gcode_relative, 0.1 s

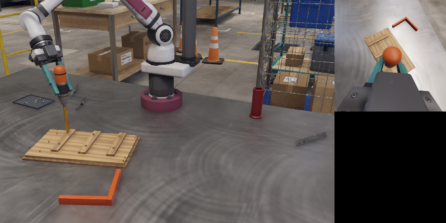R 404 -142 943, 21 56 -80, 94 -34 1, 34. Camera 1176 582 1318, -82 -39 -41, -42 91 -1

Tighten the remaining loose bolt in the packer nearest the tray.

G91 G1 X-0.4 Y-1.4 Z-0.7 A0.0 B0.0 C0.0 S0.0
